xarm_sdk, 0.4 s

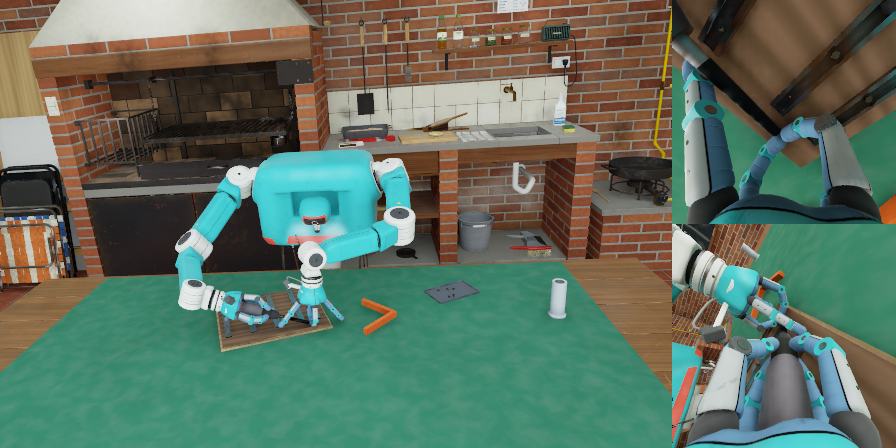R 544 -87 824, -16 92 -36, -10 -38 -92, 22, tips 0 -17 122, 17 0 123, 0 19 122, -19 0 123. L 521 41 774, 3 -9 -100, -92 -39 0, 0, tips 0 5 110, 91 0 113, 0 -6 111, -91 0 113. Base. Camera 1813 334 1543, -93 -14 -33, -13 99 -7
right.set_servo_cartesian([544.5, -86.8, 823.5, -111.6, 8.7, 6.2])
right.set_gripper_position(151)
right.move_thumb(0.0, -16.6, 122.4)
right.move_index(16.7, 0.0, 122.6)
right.move_middle(0.0, 19.2, 122.3)
right.move_ring(-18.8, 0.0, 122.8)
left.set_servo_cartesian([520.7, 40.9, 773.6, 179.8, -5.4, -67.2])
left.set_gripper_position(0)
left.move_thumb(0.0, 5.3, 110.4)
left.move_index(90.8, 0.0, 113.3)
left.move_middle(0.0, -6.1, 110.5)
left.move_ring(-90.6, 0.0, 113.5)
base.move(0.0, 0.0, 0.0)

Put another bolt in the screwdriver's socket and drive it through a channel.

right.set_servo_cartesian([541.6, -85.8, 825.2, -112.8, 19.7, 1.5])
right.set_gripper_position(51)
right.move_thumb(2.0, 5.3, 109.5)
right.move_index(-13.3, -4.0, 103.1)
right.move_middle(7.0, -8.0, 106.1)
right.move_ring(6.3, -4.0, 107.7)
left.set_servo_cartesian([520.2, 40.8, 772.3, 179.8, -5.3, -67.1])
left.move_thumb(0.0, 4.1, 109.2)
left.move_index(90.7, 0.0, 113.5)
left.move_middle(0.0, -3.0, 108.5)
left.move_ring(-91.3, 0.0, 112.6)
base.move(-0.3, 0.0, 0.0)
